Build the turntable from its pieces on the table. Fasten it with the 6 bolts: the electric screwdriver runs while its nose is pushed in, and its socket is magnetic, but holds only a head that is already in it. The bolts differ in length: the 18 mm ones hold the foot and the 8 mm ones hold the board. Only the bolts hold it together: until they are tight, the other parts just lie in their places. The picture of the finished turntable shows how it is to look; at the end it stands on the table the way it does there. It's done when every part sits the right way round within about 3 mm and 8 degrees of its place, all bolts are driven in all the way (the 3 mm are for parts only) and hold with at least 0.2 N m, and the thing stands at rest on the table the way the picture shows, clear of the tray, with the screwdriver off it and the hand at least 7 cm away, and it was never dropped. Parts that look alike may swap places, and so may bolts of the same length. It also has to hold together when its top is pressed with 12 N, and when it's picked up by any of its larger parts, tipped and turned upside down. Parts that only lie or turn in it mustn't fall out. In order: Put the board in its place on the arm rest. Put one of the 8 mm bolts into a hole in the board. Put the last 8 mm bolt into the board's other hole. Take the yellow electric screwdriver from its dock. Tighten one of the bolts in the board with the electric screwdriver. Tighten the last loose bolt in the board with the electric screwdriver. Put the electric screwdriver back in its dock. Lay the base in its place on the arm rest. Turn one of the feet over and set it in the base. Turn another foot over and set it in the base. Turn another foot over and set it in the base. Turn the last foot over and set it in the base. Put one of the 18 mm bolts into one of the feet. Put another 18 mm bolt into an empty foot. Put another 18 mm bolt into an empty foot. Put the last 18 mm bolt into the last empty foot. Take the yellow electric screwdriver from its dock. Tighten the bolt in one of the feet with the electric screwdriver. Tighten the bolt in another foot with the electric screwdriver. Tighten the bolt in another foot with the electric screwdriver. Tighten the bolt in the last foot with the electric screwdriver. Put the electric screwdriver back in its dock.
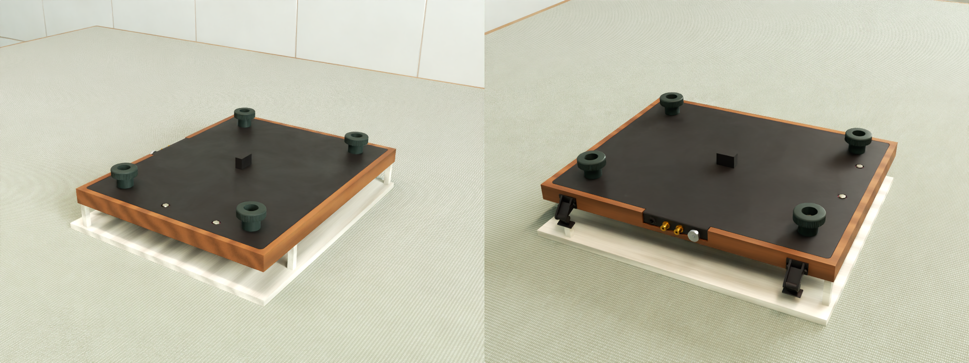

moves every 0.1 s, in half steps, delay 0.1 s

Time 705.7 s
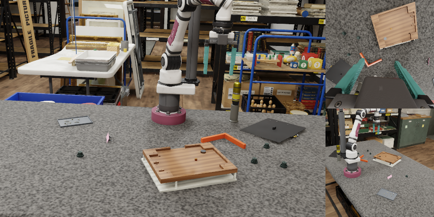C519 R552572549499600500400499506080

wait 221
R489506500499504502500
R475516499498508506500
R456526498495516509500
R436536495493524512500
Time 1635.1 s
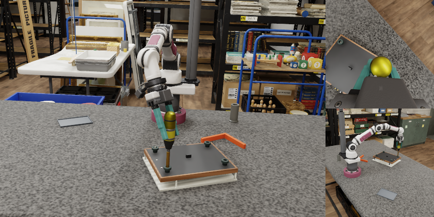C519 R512609494530589467426500433036

hold
hold
hold
R500506500
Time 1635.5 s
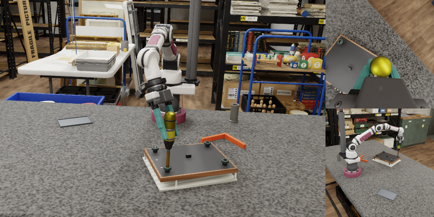C519 R512609494530589467426500433036

R500508500
R500508500
R500508500
R500508500
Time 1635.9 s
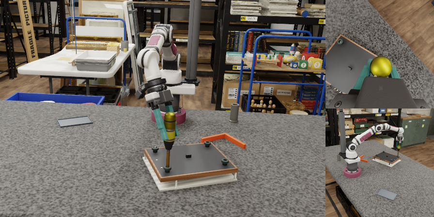C519 R512609494530589467426500433036

hold
R500508500
hold
hold
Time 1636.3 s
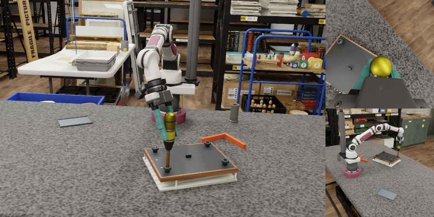C519 R512610494530589467426500433036

hold
hold
hold
hold
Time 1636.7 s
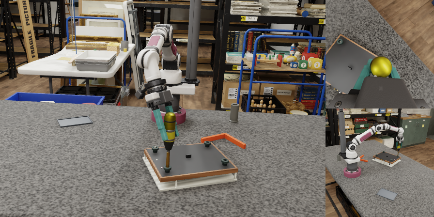C519 R512610494530589467426500433036

R501506503
hold
hold
R500508500
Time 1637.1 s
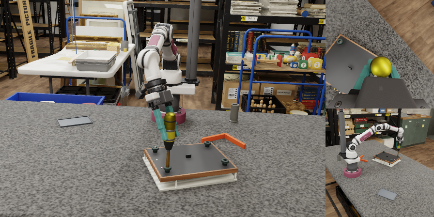C519 R512610494530589466426499433036

hold
hold
hold
hold
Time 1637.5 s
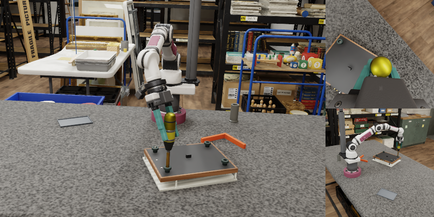C519 R512610494530589467426500433036

hold
hold
R500508500
hold
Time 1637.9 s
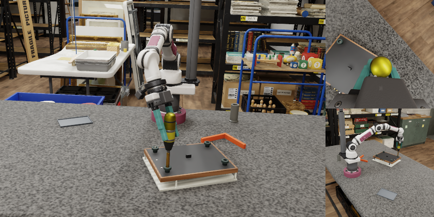C519 R512610494530589467426500433036

hold
hold
hold
R500508500
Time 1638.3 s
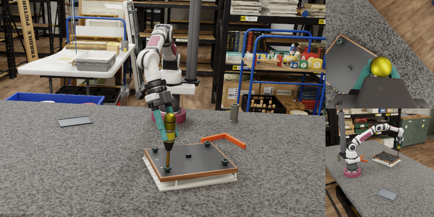C519 R512610494530589467426500433036

hold
hold
R500508500
hold
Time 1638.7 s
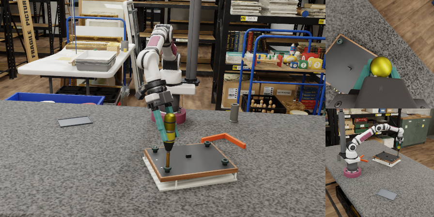C519 R512610494530589467426500432036

hold
R500508500
hold
hold
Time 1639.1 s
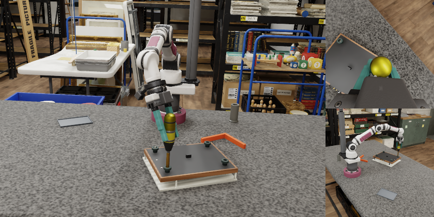C519 R512611494530589467427500432036

hold
hold
hold
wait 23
R500504500500498500500
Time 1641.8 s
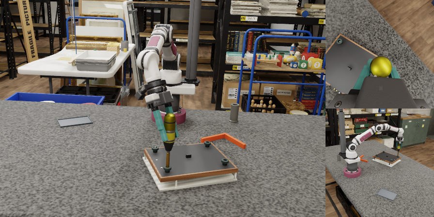C519 R512611494530589467426500433036

R499498502500492500500
R502494501
R502492501501496503500
R501488498
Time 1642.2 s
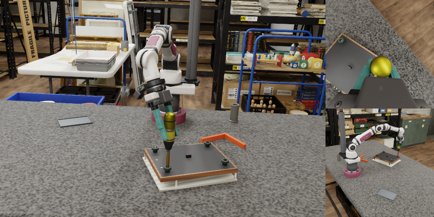C519 R512610494531589468429500430036

R498480499500500500500
R500484500
hold
hold
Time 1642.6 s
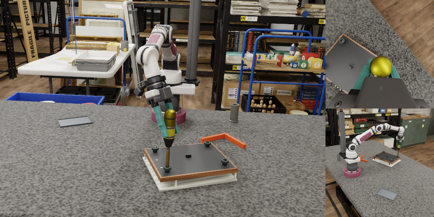C519 R512607494531590468429500430036

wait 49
R499494502
R497480507
R493466519500498500500
R487470546500494500500
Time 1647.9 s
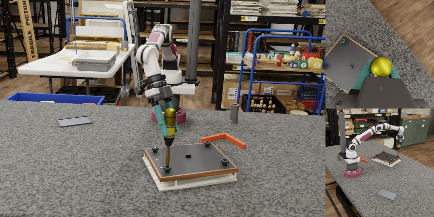C519 R512605494531589468429499430036

R483478573500492500500
R483484583503490499500
R483490579503490499500
R484494571503492499500
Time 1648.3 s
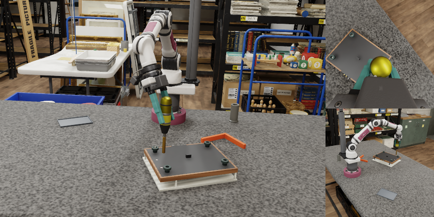C519 R508600508533589469433499426036

R485498563502492501500
R485506563502492501500
R485514563502492501500
R490522543
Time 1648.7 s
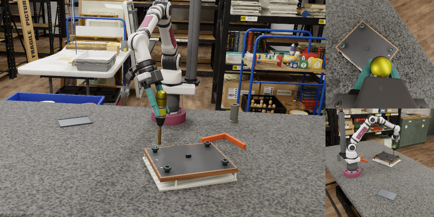C519 R505600522534589471437499422036

R495526519
R498518506
hold
hold
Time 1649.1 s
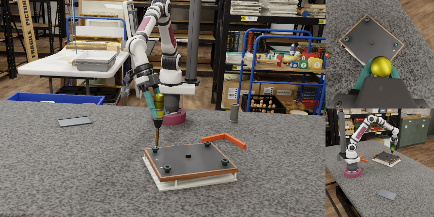C519 R503605528535590472439499421036

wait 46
R497500501
R497500503
R497502503
R497502503
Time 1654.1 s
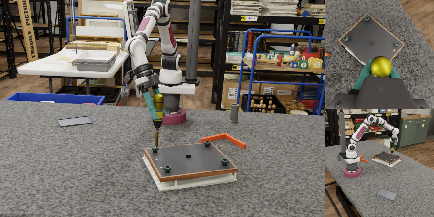C519 R503606528535590472439499421036

R497500503
R498500506
R498500506502500501500
R496500505
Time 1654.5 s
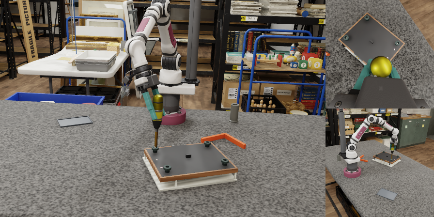C519 R502606529535590472438499421036

R497500503
hold
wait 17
R501500498
hold
